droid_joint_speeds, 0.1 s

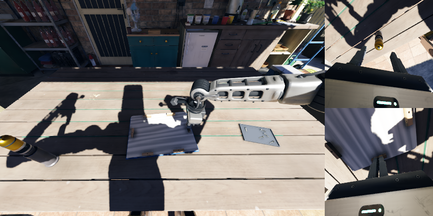R joints 86 34 -106 103 -98 72 -17, 418 -122 41, 0 1 -100, 100 -6 0, 5. L joints 124 105 -98 120 -85 115 -27, 257 460 240, -1 0 -100, -69 -72 0, 68. Torso joints 367. Base. Head 1 47. Camera 119 1 479, 68 1 -73, 2 -100 0

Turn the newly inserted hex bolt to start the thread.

[-0.11, 0.01, 0.14, -0.02, -0.04, 0.09, 2.06, 1.00, 0.00, 0.01, 0.00, -0.01, -0.01, -0.01, -0.01, 0.38, 0.001, 0.000, 0.000, 0.00, 0.00, 0.00]
